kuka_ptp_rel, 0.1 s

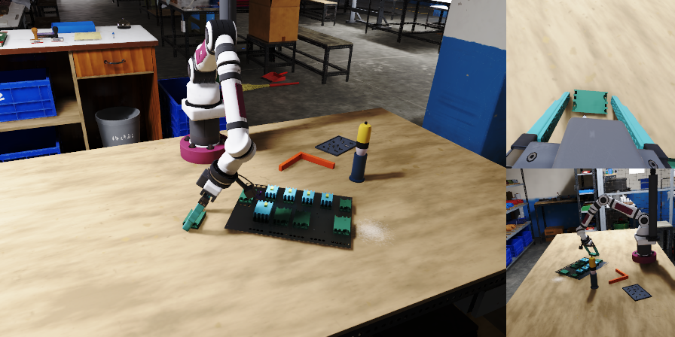R joints 7 55 91 -49 65 126, 370 -151 15, -30 -40 -87, -80 60 0, 80. Camera 1222 -380 621, -80 37 -47, 41 91 2

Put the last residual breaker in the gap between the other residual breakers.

PTP_REL {A1 0.20, A2 -0.31, A3 0.40, A4 0.40, A5 -0.69, A6 0.01}
